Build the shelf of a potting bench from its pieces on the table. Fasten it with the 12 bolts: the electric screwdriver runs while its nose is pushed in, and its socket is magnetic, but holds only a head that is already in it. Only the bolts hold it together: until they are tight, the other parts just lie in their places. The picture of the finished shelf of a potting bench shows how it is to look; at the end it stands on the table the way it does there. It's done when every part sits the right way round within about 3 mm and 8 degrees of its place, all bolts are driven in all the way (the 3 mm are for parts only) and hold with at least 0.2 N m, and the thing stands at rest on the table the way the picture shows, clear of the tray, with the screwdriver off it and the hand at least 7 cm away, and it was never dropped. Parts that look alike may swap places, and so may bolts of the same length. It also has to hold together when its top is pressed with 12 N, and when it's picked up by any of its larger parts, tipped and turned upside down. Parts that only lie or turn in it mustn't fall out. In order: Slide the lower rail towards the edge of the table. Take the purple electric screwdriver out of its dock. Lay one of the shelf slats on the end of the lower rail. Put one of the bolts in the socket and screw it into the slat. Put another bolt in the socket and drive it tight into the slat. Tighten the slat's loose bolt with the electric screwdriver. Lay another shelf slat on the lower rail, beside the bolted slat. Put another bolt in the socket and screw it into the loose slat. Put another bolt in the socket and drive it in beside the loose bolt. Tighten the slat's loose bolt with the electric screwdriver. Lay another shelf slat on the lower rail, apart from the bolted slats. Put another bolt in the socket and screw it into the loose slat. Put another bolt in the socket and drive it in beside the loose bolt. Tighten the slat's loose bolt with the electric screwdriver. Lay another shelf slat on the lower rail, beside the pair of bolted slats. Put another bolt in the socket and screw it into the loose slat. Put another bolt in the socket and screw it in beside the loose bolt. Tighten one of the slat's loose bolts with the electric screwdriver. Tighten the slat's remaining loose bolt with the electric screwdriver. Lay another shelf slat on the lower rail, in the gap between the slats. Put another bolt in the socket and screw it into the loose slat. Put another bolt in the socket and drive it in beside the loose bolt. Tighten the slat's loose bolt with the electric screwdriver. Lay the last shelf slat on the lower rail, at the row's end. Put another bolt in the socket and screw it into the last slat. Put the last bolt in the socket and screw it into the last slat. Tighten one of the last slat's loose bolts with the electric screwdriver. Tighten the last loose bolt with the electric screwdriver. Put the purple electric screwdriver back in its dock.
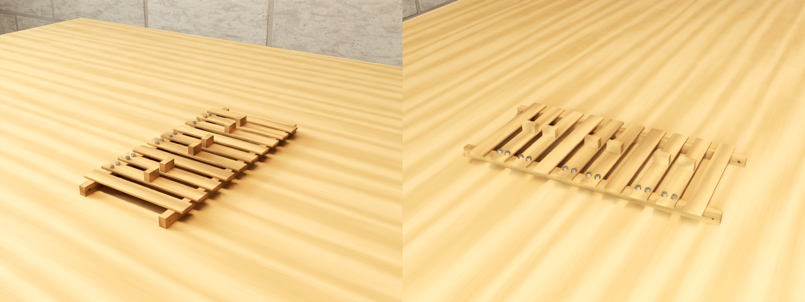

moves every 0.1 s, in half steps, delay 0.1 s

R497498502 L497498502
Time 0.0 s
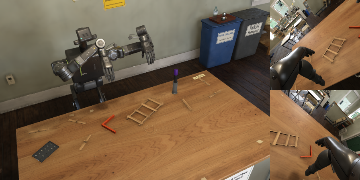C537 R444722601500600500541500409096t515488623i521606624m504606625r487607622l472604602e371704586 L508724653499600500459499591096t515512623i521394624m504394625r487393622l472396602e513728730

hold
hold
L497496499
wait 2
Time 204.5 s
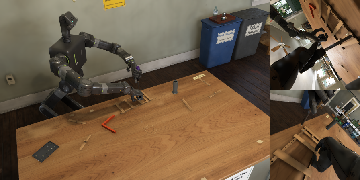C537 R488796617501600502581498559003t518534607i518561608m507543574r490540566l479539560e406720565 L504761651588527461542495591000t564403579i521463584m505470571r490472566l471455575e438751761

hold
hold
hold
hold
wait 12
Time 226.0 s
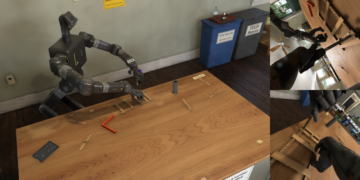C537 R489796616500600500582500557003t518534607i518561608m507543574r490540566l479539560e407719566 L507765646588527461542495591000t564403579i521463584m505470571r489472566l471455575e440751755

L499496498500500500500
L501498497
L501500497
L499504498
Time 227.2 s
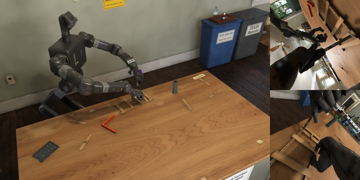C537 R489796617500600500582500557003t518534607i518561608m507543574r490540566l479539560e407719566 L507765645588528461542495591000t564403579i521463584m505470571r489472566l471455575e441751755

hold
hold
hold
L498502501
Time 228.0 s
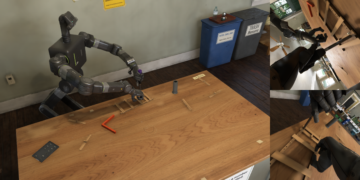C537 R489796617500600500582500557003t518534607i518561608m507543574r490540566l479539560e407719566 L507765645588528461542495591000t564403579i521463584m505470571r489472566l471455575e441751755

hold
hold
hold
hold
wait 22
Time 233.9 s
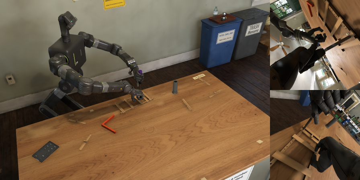C537 R488795617500600500582500557003t518534607i518561608m507543574r490540566l479539560e407719566 L508767645587529461542496591000t563403579i521463583m505471571r489472566l471455575e441750754

Li501500497
hold
hold
hold
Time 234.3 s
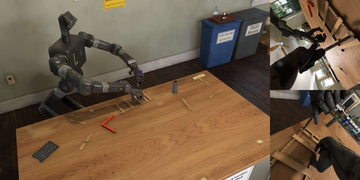C537 R489796617500600500582500557003t518534607i518561608m507543574r490540566l479539560e407720566 L508767645587530461542495591000t563403579i521464583m505471570r489472566l471455575e442750754

Li500500497
hold
hold
hold
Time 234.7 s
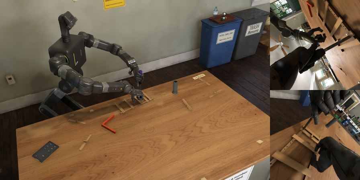C537 R489796617500600500582500557003t518534607i518561608m507543574r490540566l479539560e407720566 L508767645587530461542495591000t563403579i521464583m505471570r489472566l471455575e442750754

hold
hold
hold
hold
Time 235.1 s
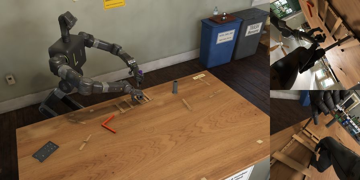C537 R489796617500600500582500557003t518534607i518561608m507543574r490540566l479539560e407719566 L508767645587530461542495591000t563403579i521464583m505471570r489472566l471455575e442750754

hold
hold
hold
hold
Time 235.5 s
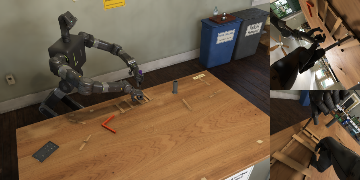C537 R489796617500600500582500557003t518534607i518561608m507543574r490540566l479539560e407719566 L508767645587530461542495591000t563403579i521464583m505471570r489472566l471455575e442750754

hold
hold
hold
Li500500497m501499497r500499497
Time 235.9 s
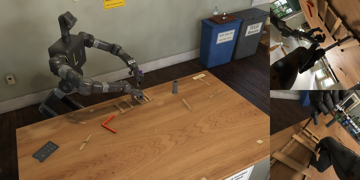C537 R489796617500600500582500557003t518534607i518561608m507543574r490540566l479539560e407719566 L508768645587530461542495591000t562402578i521465582m505471569r489472565l471455575e442750754

hold
hold
hold
L501520502
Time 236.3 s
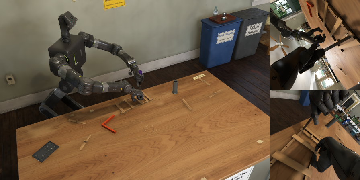C537 R489796617500600500582500557003t518534607i518561608m507543574r490540566l479539560e407719566 L508768645587530461542495591000t562402579i521465583m505471570r489472565l471455575e442750754

L498512504e491512505
L494504506
L491494505
L493488504
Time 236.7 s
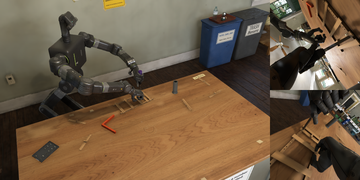C537 R489796617500600500582500557003t518534607i518561608m507543574r490540566l479539560e407720566 L507767645587529461542495591000t562402579i521465583m505471570r489473565l471455575e441750754

L495490503m500499496
hold
L497494502
hold
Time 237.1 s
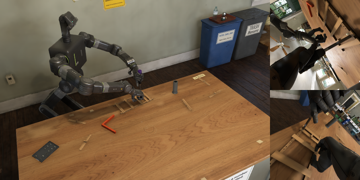C537 R489796617500600500582500557003t518534607i518561608m507543574r490540566l479539560e407719566 L507766645588527461542495591000t563403579i521464583m505471570r489473565l471455575e440751755

hold
hold
hold
hold
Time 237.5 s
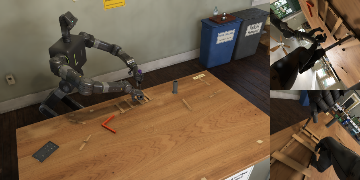C537 R489796617500600500582500557003t518534607i518561608m507543574r490540566l479539560e407719566 L507766646588527461541495591000t563403579i521464583m505471570r489473565l471455575e440752755

hold
hold
hold
hold
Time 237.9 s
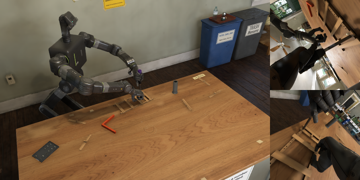C537 R489796617500600500582500557003t518534607i518561608m507543574r490540566l479539560e407719566 L507766646588527461541495591000t563403579i521464583m505471570r489473565l471455575e440752755

L497498499501500502500
L502500496505500504500
L507502492507500508500
L515504482512500514500e529468474
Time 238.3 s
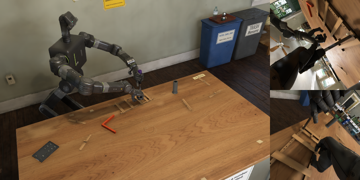C537 R489796617500600500582500557003t518534607i518561608m507543574r490540566l479539560e407719566 L507766645588528462542494591000t563403579i521464583m505471570r489473565l471455575e440751755

L523508475518500519500
L527514471523500524500
L527516471524500525500
L528520472524500525500
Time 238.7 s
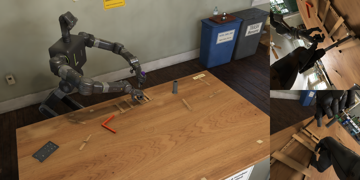C537 R489796617500600500582500557003t518534607i518561608m507543574r490540566l479539560e407719566 L512769641583544466543488590000t563403579i521465583m505471570r489473565l471455575e447744748

L530524471524500525500
L526524473523500524500
L523522475522500522500
L516516484516500516500
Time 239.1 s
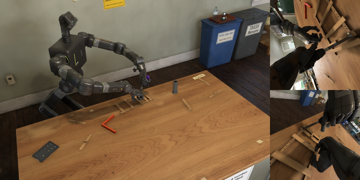C537 R489796616500600500582500557003t518534607i518561608m507543574r490540566l479539560e407719566 L517774635573563475546481587000t563403579i521465583m505471569r489473565l471455575e452737734

L510510490510498510500
L502494499
L496482505496500498500
L489470513489500488500
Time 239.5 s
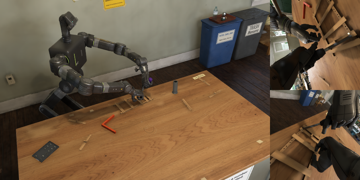C537 R489796616500600501582500557003t518534607i518561608m507543574r490540566l479539560e407719566 L519776634569570480547478586000t563403579i521465583m505471569r489473565l471455575e453734724

L482470520483500482500e497510562
L471468526478500478500
L466468529474500476500
L462468529473500474500
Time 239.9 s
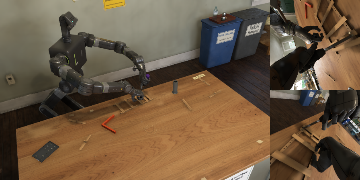C537 R489796616500600501582500557003t518534607i518561608m507543574r490540566l479539560e407719566 L516770637577557472544483588000t563403579i521465583m505471569r489473565l471455575e452735735

L462472527473500474500
L459476526474500476500
L461480525477500476500
L465484520482500481500
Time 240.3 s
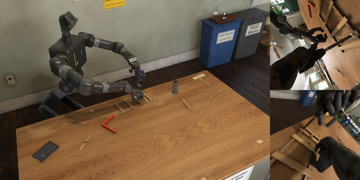C537 R489796617500600500582500557003t518534607i518561608m507543574r490540566l479539560e407719566 L509765642585537464542492590000t563403579i521465583m505471569r489473565l471455575e447743749

L475488512488500486500
L485492506493500492500
hold
hold
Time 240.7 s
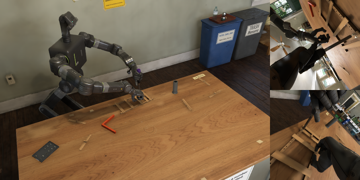C537 R489796617500600500582500557003t518534607i518561608m507543574r490540566l479539560e407719566 L505763644588527461541495591000t563403579i521465583m505471569r489473565l471455575e441751755

hold
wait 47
L496500500
L494504501
L495506503
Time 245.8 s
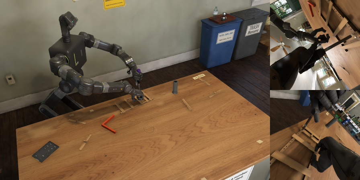C537 R489796617500600500582500557003t518534607i518561608m507543574r490540566l479539560e407719566 L505763644588527461541495591000t563403579i521465583m505471569r489473565l471455575e441751755

L498504501e503492501
L502502499
L502498496
L502498499
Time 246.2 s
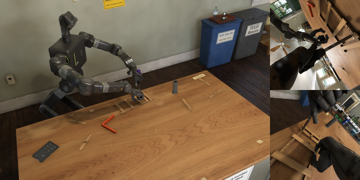C537 R489796617500600500582500557003t518534607i518561608m507543574r490540566l479539560e407719566 L505765644588527461541495591000t563403579i521465583m505471569r489473565l471455575e441751755

L501498502
L498496504
L494496506
L492496502
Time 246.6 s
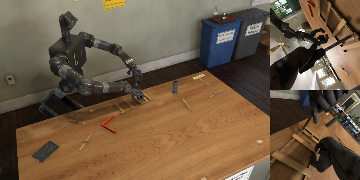C537 R489796617500600500582500557003t518534607i518561608m507543574r490540566l479539560e407719566 L505765644588527461541495591000t563403579i521465583m505471569r489473565l471455575e441750755

L493494500
L495494496
L500496496
hold
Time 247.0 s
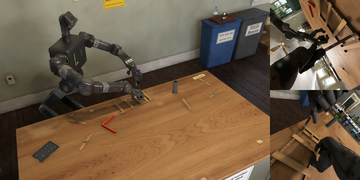C537 R489796617500600500582500557003t518534607i518561608m507543574r490540566l479539560e407719566 L504764644588527461541495591000t563403579i521465583m505471569r489473565l471455575e441751755

L502496499
L501496502
L500496504
hold
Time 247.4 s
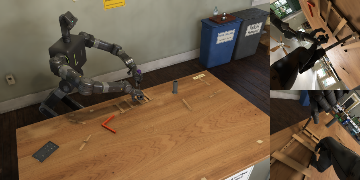C537 R489796617500600500582500557003t518534607i518561608m507543574r490540566l479539560e407719566 L505764644588527461541495591000t563403579i521465583m505471569r489473565l471455575e441751754

L495496503
hold
L496498500
L498504501
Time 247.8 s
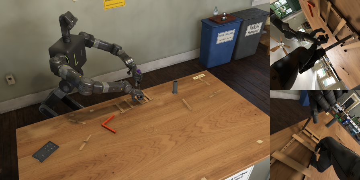C537 R489796617500600500582500557003t518534607i518561608m507543574r490540566l479539560e407719566 L505764644588527461541495591000t563403579i521465583m505471569r489473565l471455575e441751755

L500512500
L502520499
L505524497
L508530498
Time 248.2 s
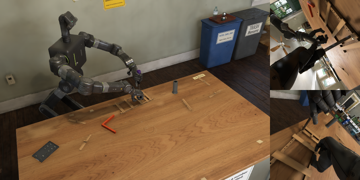C537 R489796617500600500582500557003t518534607i518561608m507543574r490540566l479539560e407719566 L505766644588527461541496591000t563403579i521465583m505471569r489473565l471455575e441751755

L509534499
hold
L503530501i501500497
hold
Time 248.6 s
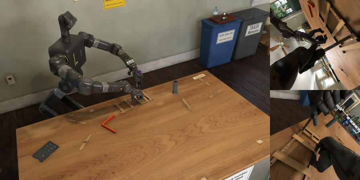C537 R489796617500600500582500557003t518534607i518561608m507543574r490540566l479539560e407719566 L506767644587529461542496591000t563403579i521465582m505471569r489473565l471455575e442750754

hold
hold
hold
hold
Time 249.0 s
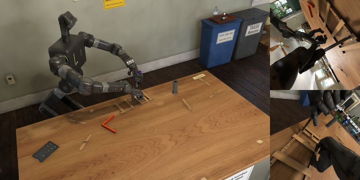C537 R489796617500600500582500557003t518534607i518561608m507543574r490540566l479539560e407720566 L506767643587529461542496591000t563403579i521465582m505471569r489473565l471455575e442749753

hold
hold
hold
hold
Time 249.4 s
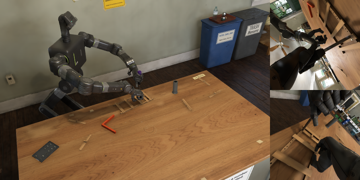C537 R489796617500600500582500557003t518534607i518561608m507543574r490540566l479539560e407719566 L506767643587529461542495591000t563403579i521465582m505471569r489473565l471455575e442750753

hold
hold
hold
hold
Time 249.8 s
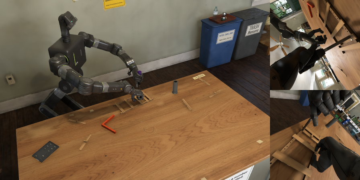C537 R489796617500600500582500557003t518534607i518561608m507543574r490540566l479539560e407719566 L506767643587529461542495591000t563403579i521465582m505471569r489473565l471455575e442750753

hold
hold
hold
hold
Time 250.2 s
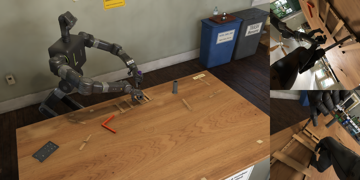C537 R489796617500600500582500557003t518534607i518561608m507543574r490540566l479539560e407719566 L506767643587529461542496591000t563403579i521465582m505471569r489473565l471455575e442750753

Li500500497
Li500500496m500499497r500499497
hold
hold
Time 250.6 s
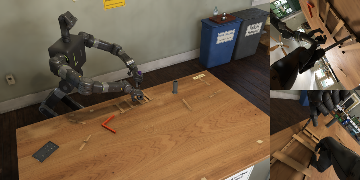C537 R489796617500600500582500557003t518534607i518561608m507543574r490540566l479539560e407719566 L506768643587529461542496591000t563402578i521466582m505472568r489473564l471455575e442750753

hold
hold
L501520502
L499512505
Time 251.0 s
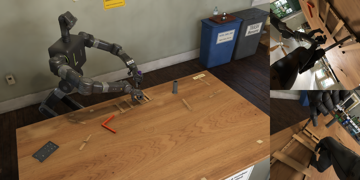C537 R489796617500600500582500557003t518534607i518561608m507543574r490540566l479539560e407719566 L506768643587529461542496591000t563402578i521466581m505472568r489473564l471455575e442750753

L495504507
L494496506
L495490503e496502505
L495492503
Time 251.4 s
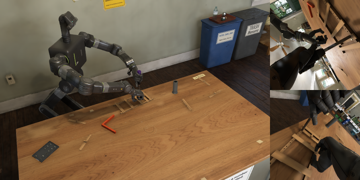C537 R489796617500600500582500557003t518534607i518561608m507543574r490540566l479539560e407719566 L505766644588528461541495591000t563403579i521466582m505472568r489473564l471455575e441751754

hold
L497494502
hold
hold
